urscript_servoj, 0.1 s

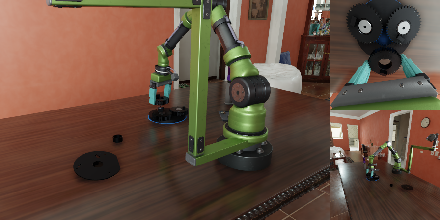R joints 5 34 7 94 -16 51 -27, 486 10 830, 14 4 -99, -27 96 0, 83. Camera -494 604 1175, 80 -51 -33, -54 -84 0
servoj([0.0949, 0.5982, 0.1299, 1.6476, -0.2851, 0.8897, -0.4640])
rq_move(29)

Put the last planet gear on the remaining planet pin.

servoj([0.0968, 0.6109, 0.1264, 1.6494, -0.2821, 0.8736, -0.4590])
rq_move(56)
